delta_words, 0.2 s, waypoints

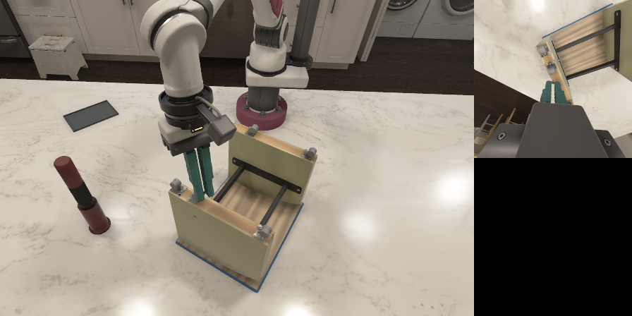R -41 380 289, 11 98 -16, 85 0 52, 6. Camera 610, 3 72 69, 100 -4 0

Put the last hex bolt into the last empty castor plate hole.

R left 35 away 18 tipaway 0 close 6
